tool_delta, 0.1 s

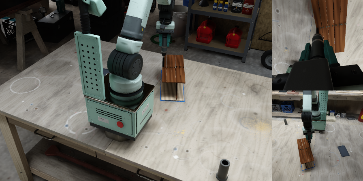R 150 728 1464, 0 100 -1, 100 0 -8, 31. Camera 1003, -1 58 81, 100 1 0

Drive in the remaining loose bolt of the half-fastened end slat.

R500500503500500500469
